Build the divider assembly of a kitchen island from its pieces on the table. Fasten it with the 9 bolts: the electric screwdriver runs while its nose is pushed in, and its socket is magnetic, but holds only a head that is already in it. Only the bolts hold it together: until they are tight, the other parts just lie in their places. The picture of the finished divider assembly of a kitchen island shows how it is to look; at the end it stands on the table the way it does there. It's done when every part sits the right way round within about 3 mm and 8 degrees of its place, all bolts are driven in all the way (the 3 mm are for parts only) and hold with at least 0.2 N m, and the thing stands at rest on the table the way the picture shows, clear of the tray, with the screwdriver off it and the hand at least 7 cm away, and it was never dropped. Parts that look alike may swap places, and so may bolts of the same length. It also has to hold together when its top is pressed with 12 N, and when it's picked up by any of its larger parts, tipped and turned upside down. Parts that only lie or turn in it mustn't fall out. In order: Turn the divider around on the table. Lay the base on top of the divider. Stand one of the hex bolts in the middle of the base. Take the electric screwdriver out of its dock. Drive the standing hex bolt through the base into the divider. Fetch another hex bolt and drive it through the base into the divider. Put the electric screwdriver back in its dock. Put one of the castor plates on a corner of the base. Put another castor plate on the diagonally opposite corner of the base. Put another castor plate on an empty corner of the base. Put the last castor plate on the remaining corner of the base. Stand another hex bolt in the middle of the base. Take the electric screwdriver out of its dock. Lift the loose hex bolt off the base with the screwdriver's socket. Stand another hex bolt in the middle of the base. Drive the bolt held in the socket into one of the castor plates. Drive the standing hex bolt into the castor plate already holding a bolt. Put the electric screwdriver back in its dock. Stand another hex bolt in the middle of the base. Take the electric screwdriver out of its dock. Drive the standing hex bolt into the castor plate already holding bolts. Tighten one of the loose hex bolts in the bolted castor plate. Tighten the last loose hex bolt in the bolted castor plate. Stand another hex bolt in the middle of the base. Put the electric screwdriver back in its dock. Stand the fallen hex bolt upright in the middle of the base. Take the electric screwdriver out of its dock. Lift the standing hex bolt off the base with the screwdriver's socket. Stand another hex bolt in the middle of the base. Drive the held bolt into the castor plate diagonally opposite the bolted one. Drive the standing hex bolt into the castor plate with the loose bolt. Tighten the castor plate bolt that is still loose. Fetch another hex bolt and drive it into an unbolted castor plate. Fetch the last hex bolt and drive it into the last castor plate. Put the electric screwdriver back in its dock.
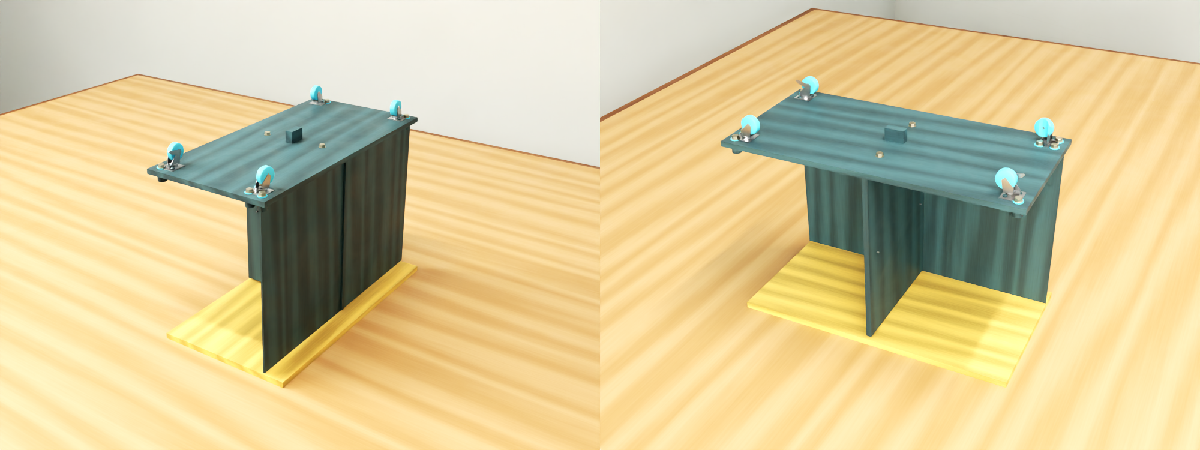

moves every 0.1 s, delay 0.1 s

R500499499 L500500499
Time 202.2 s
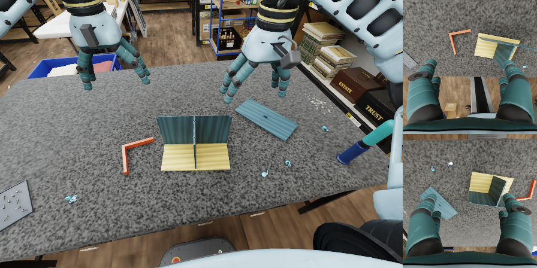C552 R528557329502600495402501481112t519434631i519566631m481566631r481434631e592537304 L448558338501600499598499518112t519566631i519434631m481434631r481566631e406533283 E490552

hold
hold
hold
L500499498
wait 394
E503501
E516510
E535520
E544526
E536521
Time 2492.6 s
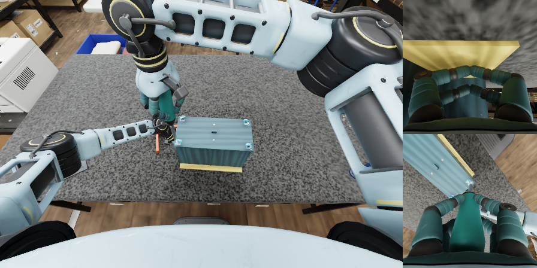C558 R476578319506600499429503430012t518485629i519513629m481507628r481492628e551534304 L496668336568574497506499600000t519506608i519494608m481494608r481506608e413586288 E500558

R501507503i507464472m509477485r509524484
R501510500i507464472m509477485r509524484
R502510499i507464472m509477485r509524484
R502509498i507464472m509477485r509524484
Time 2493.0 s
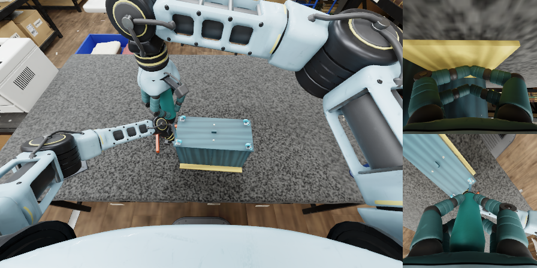C558 R476580321506600499429503430012t518485629i519513629m481507628r481492628e550534305 L496668336568573497506499600000t519506608i519494608m481494608r481506608e413586288 E500558

R502506498i507464472m509477485r509524484
Ri507464472m509477485r509524484
Ri507464472m509477485r509524484
R501499498i507464472m509477485r509524484
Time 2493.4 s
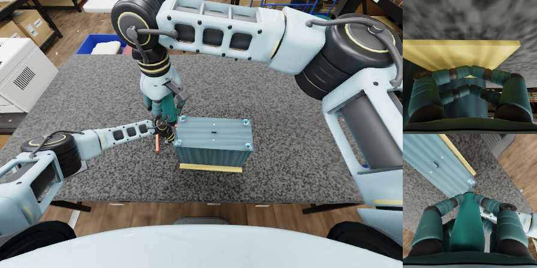C558 R476583321506600499429503430012t518485629i519513629m481507628r481492628e551536305 L496668336568573497506499600000t519506608i519494608m481494608r481506608e413586288 E500558

Ri507464472m509477485r509524484
Ri507464472m509477485r509524484
Ri507464472m509477485r509524484
Ri507464472m509477485r509524484 L501500499
Ri507464472m509477485r509524484 L501503499
Ri507464472m509477485r509524484 L501505499
Ri507464472m509477485r509524484 L501507499
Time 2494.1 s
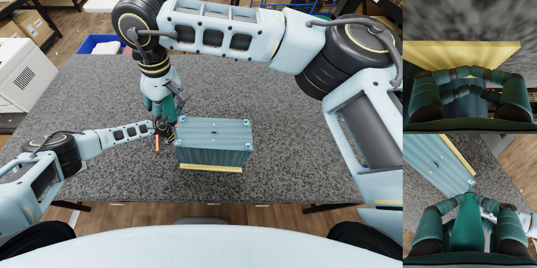C558 R476583321506600499429503430012t518485629i519513629m481507628r481492628e551536305 L496668336568573497506499600000t519506608i519494608m481494608r481506608e413586288 E500558

Ri507464472m509477485r509524484 L500507499
Ri507464472m509477485r509524484
Ri507464472m509477485r509524484
Ri507464472m509477485r509524484
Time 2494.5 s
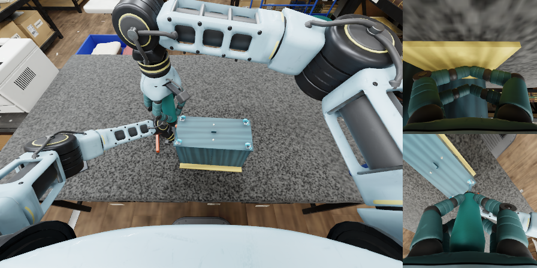C558 R476583321506600499429503430012t518485629i519513629m481507628r481492628e551536306 L496668337567574497506499600000t519506606i519494606m481494608r481506608e414587289 E500558

Ri507464472m509477485r509524484
Ri507464472m509477485r509524484 L499505498
Ri507464472m509477485r509524484
Ri507464472m509477485r509524484
Ri507464472m509477485r509524484
Ri507464472m509477485r509524484
Ri507464473m509477485r509524484
Ri507464473m509477485r509524484
Ri507464472m509477485r509524484
Ri507464472m509477485r509524484 Le504508496
Ri507464473m509477485r509524484
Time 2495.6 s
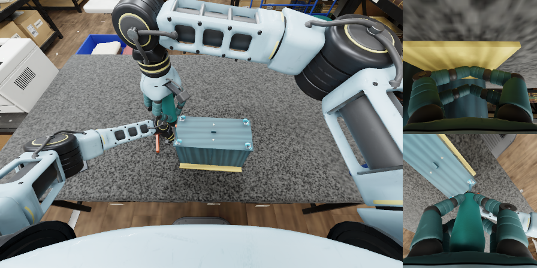C558 R476583321506600499429503430012t518485629i519513629m481507628r481492628e551536306 L496668337567574497506498600000t519505606i519494606m481494608r481506608e414586289 E500558

Ri507464473m509477485r509524484
Ri507464473m509477485r509524484
Ri507464472m509477485r509524484
Ri507464472m509477485r509524484
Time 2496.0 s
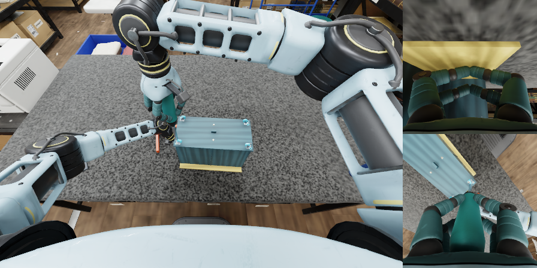C558 R476583321506600499429503430012t518485629i519513629m481507628r481492628e551536306 L496669337567574497506498600000t519505606i519494606m481494608r481506608e414588288 E500558

Ri507464473m509477485r509524484
Ri507464473m509477485r509524484
Ri507464473m509477485r509524484
R501500499i507464473m509477485r509524484
R500501499i507464473m509477485r509524484
R501502499i507464473m509477485r509524484
Ri507464473m509477485r509524484
Ri507464473m509477485r509524484
Ri507464473m509477485r509524484
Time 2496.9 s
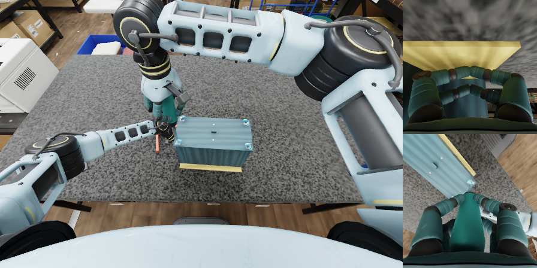C558 R476584321506600499429503430012t518485629i519513629m481507628r481492628e551536306 L496669337567574497506498600000t519505606i519494606m481494608r481506608e414588288 E500558

Ri507464473m509477485r509524484
Ri507464473m509477485r509524484
R499499499500500499500i507464473m509477485r509524484
Ri507464473m509477485r509524484
Ri507464473m509477485r509524484
Ri507464473m509477485r509524484
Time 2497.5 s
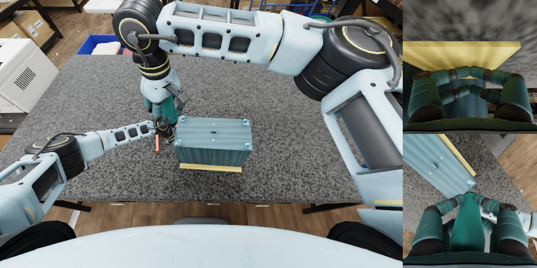C558 R476584321506600499429504430012t518485629i519513629m481507628r481492628e550536306 L496669337567574497506498600000t519505606i519494606m481494608r481506608e414588288 E500558

R501499500i507464473m509477485r509524484
Ri507464473m509477485r509524484
Ri507464473m509477485r509524484
R501501500i507464473m509477485r509524484
R500502499i507464473m509477485r509524484
R500504499i507464473m509477485r509524484
R500505499i507464473m509477485r509524484
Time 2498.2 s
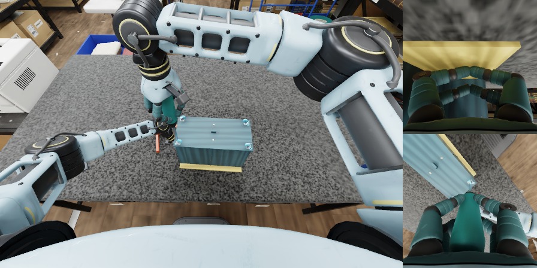C558 R476584321507600499429504430012t518485629i519513629m481507628r481492628e550537306 L496669337567574497506498600000t519505606i519494606m481494608r481506608e414588288 E500558

R501505500i507464473m509477485r509524484
R501505500i507464473m509477485r509524484
R501504500499501500500i507464472m509477485r509524484
R501503500i507464472m509477485r509524484
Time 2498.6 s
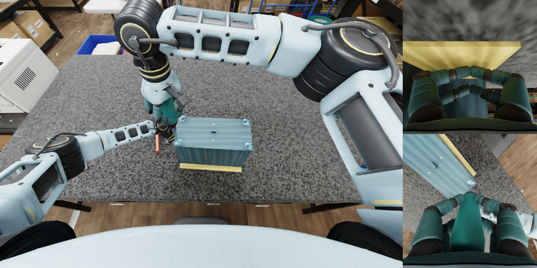C558 R476585321506600499429504430012t518485629i519513629m481507628r481492628e550537306 L496669337567574497506498600000t519505606i519494606m481494608r481506608e414588289 E500558

Ri507464473m509477485r509524484
R501503500i507464473m509477485r509524484
Ri507464472m509477485r509524484
Ri507464472m509477485r509524484
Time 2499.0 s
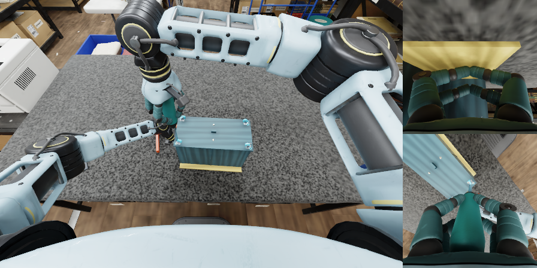C558 R476586322506600499428504430012t518485629i519513629m481507628r481492628e551537306 L496669337567574497506498600000t519505606i519494606m481494608r481506608e414588289 E500558

Ri507464472m509477485r509524484
R501503500i507464472m509477485r509524484
Ri507464473m509477485r509524484
R501503499500501500500i507464473m509477485r509524484
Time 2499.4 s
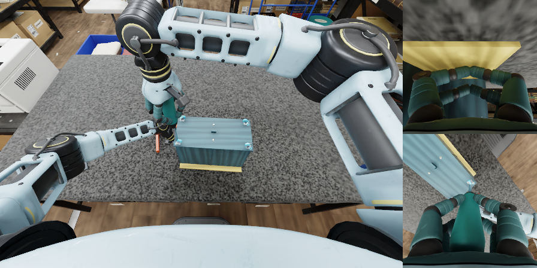C558 R476586322506600499428504430012t518485629i519513629m481507628r481492628e551537306 L496669337567574497506498600000t519505606i519494606m481494608r481506608e414588289 E500558

Ri507464472m509477485r509524484
R501503499i507464472m509477485r509524484
Ri507464472m509477485r509524484
Ri507464472m509477485r509524484
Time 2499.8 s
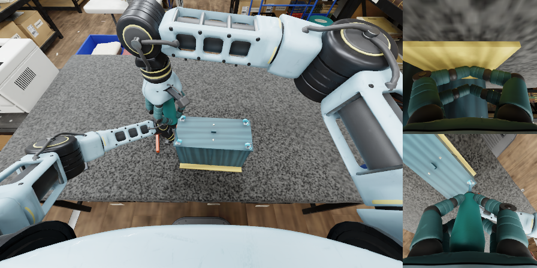C558 R476586321506600499428504431012t518485629i519513629m481507628r481492628e551537306 L496669337567574497506498600000t519505606i519494606m481494608r481506608e414588289 E500558

R500503500499501499500i507464473m509477485r509524484
Ri507464473m508477485r508524484
R500504500i507464472m508477485r508524484
Ri507464472m508477485r508524484
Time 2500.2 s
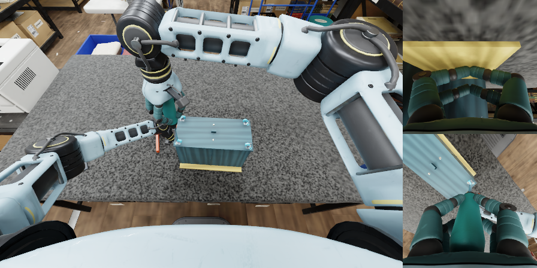C558 R476586322506600499427504431012t518485629i519513629m481507628r481492628e551537306 L496669337567574497506498600000t519505606i519494606m481494608r481506608e414588289 E500558

Ri507464472m508477485r508524484
Ri507464473m508477485r508524484
Ri507464473m508477485r508524484
Ri507464473m508477485r508524484
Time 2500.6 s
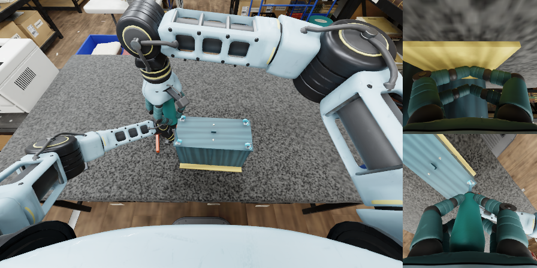C558 R476586322506600499427504431012t518485629i519513629m481507628r481492628e551538306 L496669337567574497506498600000t519505606i519494606m481494608r481506608e414588289 E500558

R501499500500500500500i507464473m508477485r509523485
Ri507464473m508477486r508524485
Ri507464473m508477486r508524485
Ri507464472m508477485r508524484
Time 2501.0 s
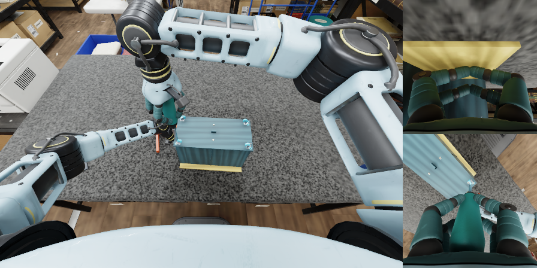C558 R476586322506600499428504431012t518485629i519513629m481507628r481492628e551537306 L496669337567574497506498600000t519505606i519494606m481494608r481506608e414588289 E500558

Ri507464472m508477485r508524484
Ri507464472m508477485r508524484
R500500500i507464473m508477485r508524484
R500491501499499500500i507464473m508477485r508524484 L499505498499500499500
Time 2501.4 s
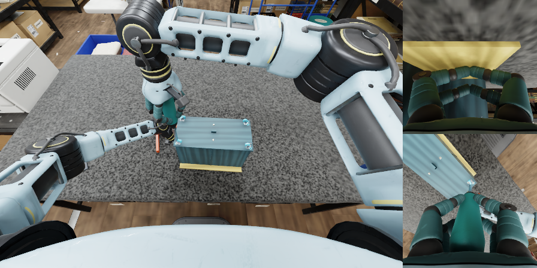C558 R476586322506600499428504431012t518485629i519513629m481507628r481492628e551537306 L496669337567574497506498600000t519505606i519494606m481494608r481506608e414588289 E500558

R499481500499498499500i507464473m508477485r508524484 L498504499
R502470500i507464473m508477485r508524484 L493499499
R508466500i507464473m508477485r508524484 L486493499
R524467502i507464473m508477485r508524484 L477489500
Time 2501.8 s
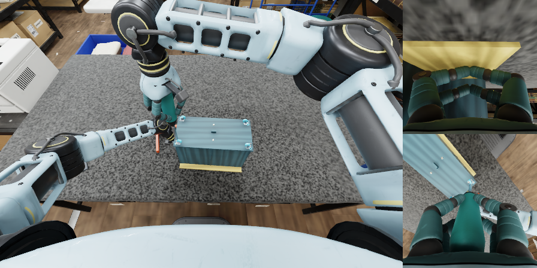C558 R476582322507600498429503430012t518485629i519513629m481507628r481492628e550535305 L495669337567574496506499600000t519506607i519494607m481494608r481506608e414588288 E500558

R542471505i507464473m508477485r508524484 L470485502
R558477505i507464473m508477485r508524484 L459485502
R567484506i507464473m508477485r508524484 L449484502
R571490507i507464473m508477485r508524484e562497491 L445482501
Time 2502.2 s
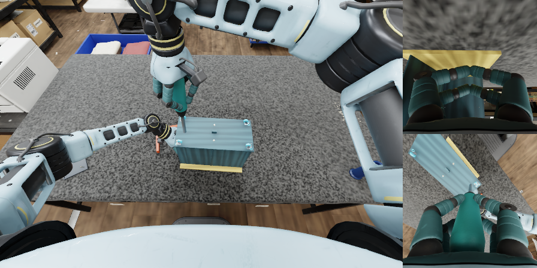C558 R486572323507600498429504430012t518485629i519513629m481507628r481492628e560531304 L487665337568573497506499600000t519506608i519494608m481494608r481506608e407585285 E500558

R571494508i507464473m508477485r508524484e562495485 L445479500500500502500
R571496507i507464473m508477485r508524484 L454476499500500512500t500499499i500502498m500503498r500497498
R572497507i507464473m508477485r508524484 L465473499501501525500t500503500i500498500m500498499r500502500
R573497507i507464473m508477485r508524484 L478470500501501536500t500505501i500495501m500495501r500505501
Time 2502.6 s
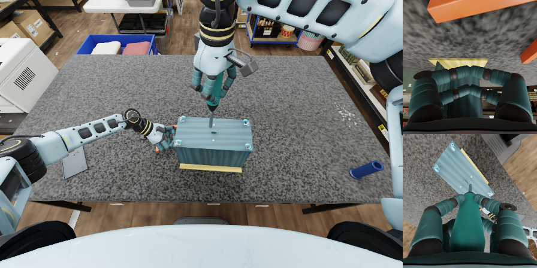C558 R508570326506600499429504430012t518485629i519513629m481507628r481492628e579530301 L469659337565576497506499600000t519506608i519494608m481494608r481506608e397579281 E500558

R575498508i507464473m508477485r508524484 L487469501502500541500t500505501i500494501m500494501r500506501
R575499508i507464473m508477485r508524484 L492473502503499538500
R574499509i507464473m508477485r508524484 L495478502503499531500
R572500508500499499500i507464473m508477485r508524484 L497486501502500520500m500499500
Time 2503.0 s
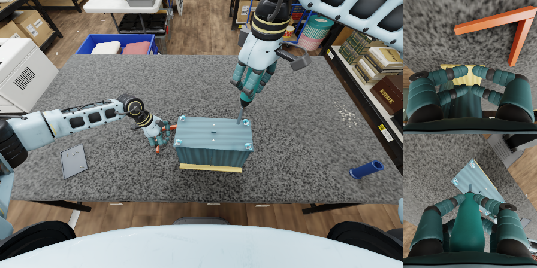C558 R531569329506600499429503430012t518485629i519513629m481507628r481492628e596533293 L461651338532595498507500600006t519511609i519489609m481489609r481511609e395567286 E500558

R570500508i507464473m508477485r508524484
R569500507i507464473m508477485r508524484
R565499506i507464473m508477486r508524485
R556499505i507464473m508477486r508524485
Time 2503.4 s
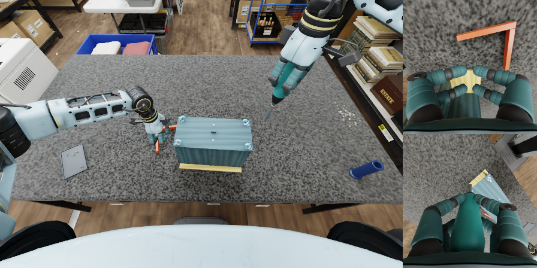C558 R553570332506600498429503429012t518485629i519513629m481507628r481492628e608536283 L459648338516599499507499600008t519512609i519488609m481488609r481512609e398564290 E500558

R544499504i507464473m508477485r508524484e514502482
R527499502i507464473m508477485r508524484
Ri507464473m508477485r508524484
Ri507464473m508477486r508524485
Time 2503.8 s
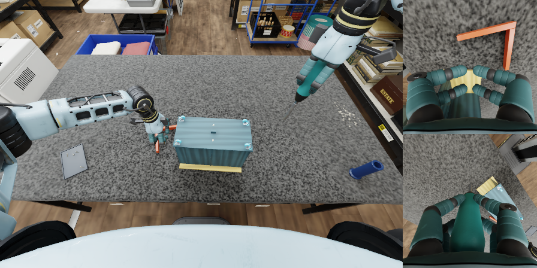C558 R568570334506600498430503429012t518485629i519513629m481507628r481492628e614538276 L459648338515599499507500600008t519512609i519488609m481488609r481512609e398564290 E500558

Ri507464473m508477486r508524485
Ri507464473m508477485r508524484
Ri507464473m508477485r508524484
Ri507464473m508477485r508524484
Ri507464473m508477486r508524485
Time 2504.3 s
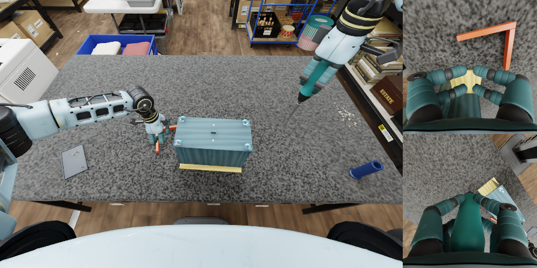C558 R570570334507600498429504429012t518485629i519513629m481507628r481492628e614538275 L459648338515599499507500600008t519512609i519488609m481488609r481512609e398564290 E500558

Ri507464473m508477486r508524485 L499499499
R499498499i507464473m508477485r508524484
Ri507464473m508477485r508524484
Ri507464473m508477485r508524484
Ri507464473m508477486r508524485
Ri507464473m508477486r508524485
Ri507464473m508477485r508524485
Ri507464473m508477485r508524485
Ri507464473m508477485r508524484
Ri507464473m508477485r508524484
Ri507464473m508477485r508524485
Ri507464473m508477485r508524485
Ri507464473m508477485r508524485
Ri507464473m508477485r508524485
Ri507464473m508477485r508524485
Ri507464473m508477485r508524485
Ri507464473m508477485r508524485
Ri507464473m508477485r508524485
Ri507464473m508477485r508524485
Ri507464473m508477485r508524485
Ri507464473m508477485r508524485
Ri507464473m508477485r508524485
Ri507464473m508477485r508524485
Ri507464473m508477485r508524485
Ri507464473m508477485r508524485
Ri507464473m508477485r508524485
Ri507464473m508477485r508524485
Ri507464473m508477485r508524485
Ri507464473m508477485r508524485
Ri507464473m508477485r508524485
Ri507464473m508477485r508524485
Ri507464473m508477485r508524485
Ri507464473m508477485r508524485
Ri507464473m508477485r508524485
Ri507464474m508477486r508524485
Ri507464474m508477486r508524485
Ri507464473m508477485r508524485
Ri507464473m508477485r508524485
Ri507464473m508477485r508524485 L491500497
Ri507464474m508477486r508524485 L480500493
Ri507464474m508477486r508524485 L464501488
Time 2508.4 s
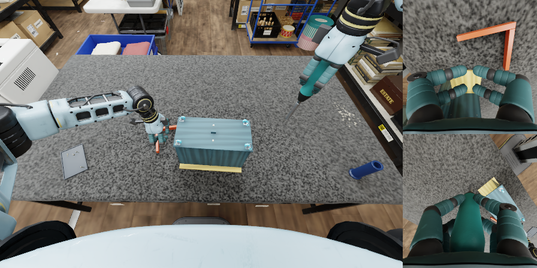C558 R570570334507600498429504429012t518485629i519513629m481507628r481492628e614538275 L459648338515599499507500600008t519512609i519488609m481488609r481512609e398564290 E500558

Ri507464474m508477486r508524485 L450502483500499500500
Ri507464473m508477485r508524485 L439503480
Ri507464473m508477485r508524485 L434502480
Ri507464474m508477486r508524485 L433502480
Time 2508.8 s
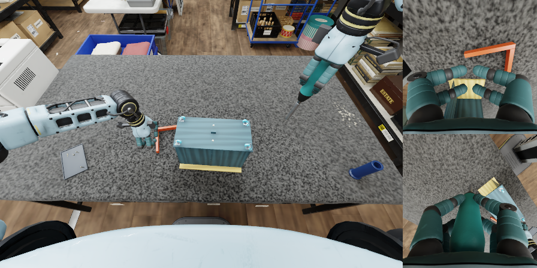C558 R570570334507600498429504429012t518485629i519513629m481507628r481492628e614538275 L445649334515599500506499600008t519512609i519488609m481488609r481512609e389563282 E500558

Ri507464474m508477486r508524485 L434502480
Ri507464474m508477486r508524485 L434502479
Ri507464474m508477486r508524485 L434502479500500501500
Ri507464474m508477486r508524485 L434503479
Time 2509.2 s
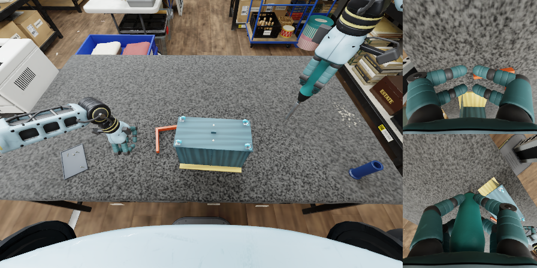C558 R570570334507600498429504429012t518485629i519513629m481507628r481492628e615538276 L425650328515599500506499600008t519512609i519488609m481488609r481512609e380560269 E500558

Ri507464474m508477486r508524485 L434506479
Ri507464474m508477486r508524485 L435509478
Ri507464474m508477486r508524485 L437513478
Ri507464474m508477486r508524485 L439518478
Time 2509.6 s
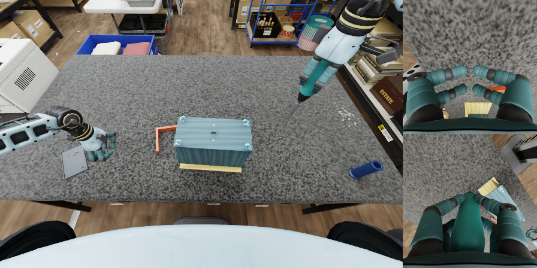C558 R570570334507600498429504429012t518485629i519513629m481507628r481492628e615538276 L404651322515599500506499600008t519512609i519488609m481488609r481512609e375557258 E500558

Ri507464474m508477486r508524485 L441524480
Ri507464474m508477486r508524485 L446528482
Ri507464474m508477486r508524485 L453530484
Ri507464474m508477486r508524485 L466530489
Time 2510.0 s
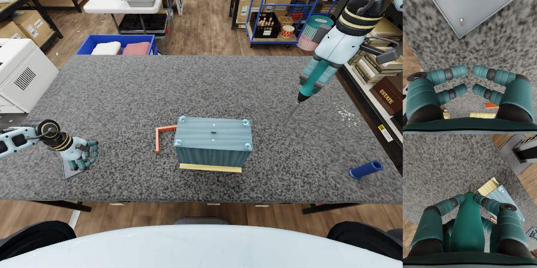C558 R570570334507600498429504429012t518485629i519513629m481507628r481492628e615538276 L385658316515599499506500600008t519512609i519488609m481488609r481512609e374557253 E500558

Ri507464474m508477486r508524485 L479529493
Ri507464474m508477486r508524485 L491522497
Ri507464474m508477486r508524485 L497513498
Rt498526486i507464474m508477486r508524485
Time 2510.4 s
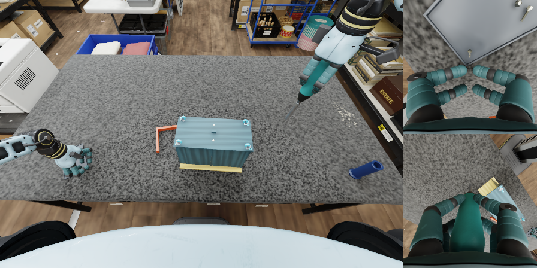C558 R570570334507600498429504429012t518485629i519513629m481507628r481492628e615538276 L376668313515599499506500600008t519512609i519488609m481488609r481512609e375561255 E500558

Ri507464474m508477486r508524485
Ri507464474m508477486r508524485
Ri507464474m508477486r508524485
Ri507464474m508477486r508524485
Ri507464474m508477486r508524485
Ri507464474m508477486r508524485
Ri507464474m508477486r508524485
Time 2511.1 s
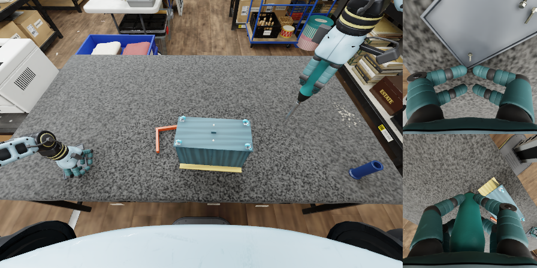C558 R570570334507600498429504429012t518485629i519513629m481507628r481492628e615538276 L376669313515599500506500600008t519512609i519488609m481488609r481512609e375561256 E500558

Ri507464474m508477486r508524485
Ri507464474m508477486r508524485
Ri507464474m508477486r508524485
Ri507464474m508477486r508524485
Ri507464474m508477486r508524485
Ri507464474m508477486r508524485
Ri507464474m508477486r508524485
Ri507464474m508477486r508524485
Ri507464474m508477486r508524485
Ri507464474m508477486r508524485
Ri507464474m508477485r508524485
Ri507464474m508477485r508524485
Ri507464474m508477485r508524485
Ri507464474m508477486r508524485
Ri507464474m508477486r508524485
Ri507464474m508477485r508524485
Ri507464474m508477485r508524485
Ri507464474m508477485r508524485
Ri507464474m508477485r508524485
Ri507464474m508477485r508524485
Ri507464474m508477485r508524485
Ri507464474m508477485r508524485
Ri507464474m508477485r508524485
Ri507464474m508477485r508524485
Ri507464474m508477485r508524485
Ri507464474m508477485r508524485
Ri507464474m508477485r508524485
Ri507464474m508477485r508524485
Ri507464474m508477485r508524485
Ri507464474m508477485r508524485
Ri507464474m508477485r508524485
Ri507464474m508477485r508524485
Ri507464474m508477485r508524485
Ri507464474m508477485r508524485
Ri507464474m508477485r508524485
Ri507464474m508477485r508524485
Ri507464474m508477485r508524485
Ri507464474m508477485r508524485
Ri507464474m508477485r508524485
Ri507464474m508477485r508524485
Ri507464474m508477485r508524485
Ri507464474m508477485r508524485
Ri507464474m508477485r508524485
Ri507464474m508477485r508524485
Ri507464474m508477485r508524485
Ri507464474m508477485r508524485
Ri507464474m508477485r508524485
Ri507464474m508477485r508524485
Ri507464474m508477485r508524485
Ri507464474m508477485r508524485
Ri507464474m508477485r508524485
Ri507464474m508477485r508524485
Ri507464474m508477485r508524485
Ri507464474m508477485r508524485
Ri507464474m508477485r508524485
Ri507464474m508477485r508524485
Ri507464474m508477485r508524485
Ri507464474m508477485r508524485
Ri507464474m508477485r508524485
Ri507464474m508477485r508524485
Ri507464474m508477485r508524485
Ri507464474m508477485r508524485 L499499499
Ri507464474m508477485r508524485 L495499499501499500500
Ri507464474m508477485r508524485 L493499499
Ri507464474m508477485r508524485
Ri507464474m508477485r508524485
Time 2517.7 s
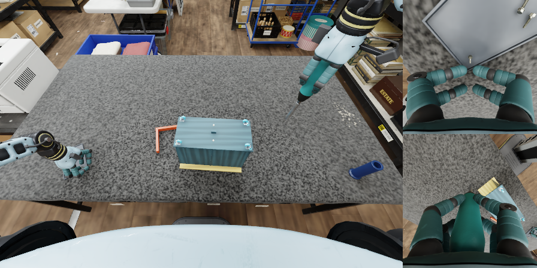C558 R570570334507600498429504429012t518485629i519513629m481507628r481492628e615538276 L374669313515599500505499600008t519512609i519488609m481488609r481512609e375561256 E500558

Ri507464474m508477485r508524485
Ri507464474m508477485r508524485
Ri507464474m508477485r508524485
Ri507464474m508477485r508524485
Ri507464474m508477485r508524485
Ri507464474m508477485r508524485 L500500499
Ri507464474m508477485r508524485 L501502499
Ri507464474m508477485r508524485 L501504499
Ri507464474m508477485r508524485 L501505499
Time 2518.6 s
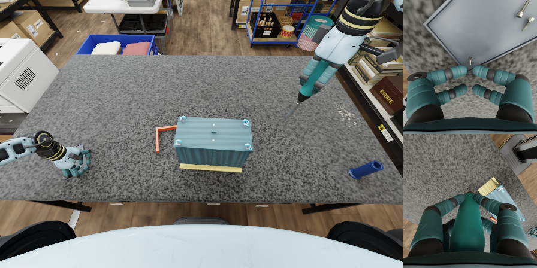C558 R570570334507600498429504429012t518485629i519513629m481507628r481492628e615538276 L374669313515599500505499600008t519512609i519488609m481488609r481512609e375561256 E500558

Ri507464474m508477485r508524485 L500505499e502501507
Ri507464474m508477485r508524485 L500505499
Ri507464474m508477485r508524485 L500505500
Ri507464474m508477485r508524485 L500505500
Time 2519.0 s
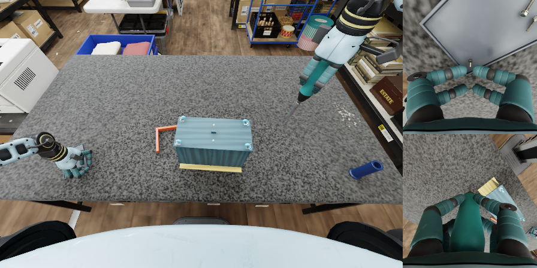C558 R570570334507600498429504429012t518485629i519513629m481507628r481492628e615538276 L374671313515599500505499600008t519512609i519488609m481488609r481512609e375562257 E500558

Ri507464474m508477485r508524485 L500504499
Ri507464474m508477485r508524485 L500502499
Ri507464474m508477485r508524485
Ri507464474m508477485r508524485
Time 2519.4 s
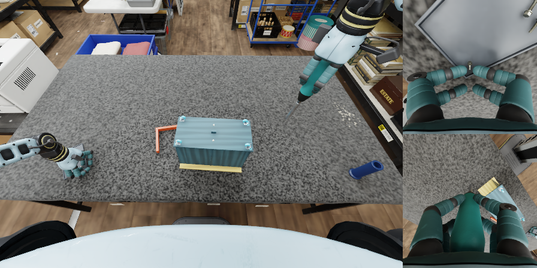C558 R570570334507600498429504429012t518485629i519513629m481507628r481492628e615538276 L374673313515599500505499600008t519512609i519488609m481488609r481512609e376562258 E500558

Ri507464474m508477485r508524485
Ri507464474m508477485r508524485
Ri507464474m508477485r508524485
Rt498526485i507464474m508477485r508524485 Lt500495500i500505500m500505500r500495500
Ri507464474m508477485r508524485
Ri507464474m508477485r508523485 Lt500495500m500505500r500495500
Ri507464474m508477485r508523485 Lt500496500i500505500m500505500r500495500
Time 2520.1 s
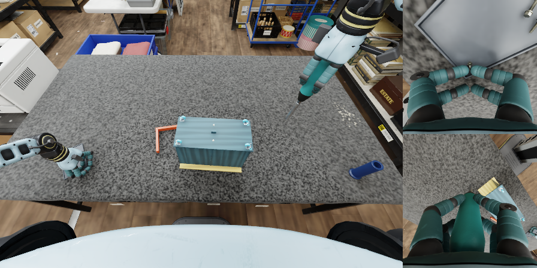C558 R570570334507600498429504429012t518485629i519513629m481507628r481492628e615538276 L374673313515599500505499600000t519508609i519491609m481492609r481509609e376562258 E500558

Ri507464474m508477485r508524485 Lt500499499i500501499m500502499r500498499
Ri507464474m508477485r508524485 Lt500497498i500505497m500505497r500495497
Ri507464474m508477485r508524485 Lt500494496i500508494m500508493r500492493
Ri507464474m508477485r508523485 Lt500493495i500510493m500510492r500490492
Ri507464474m508477485r508523485 Lt500494496m500509493r500491493
Ri507464474m508477485r508523485
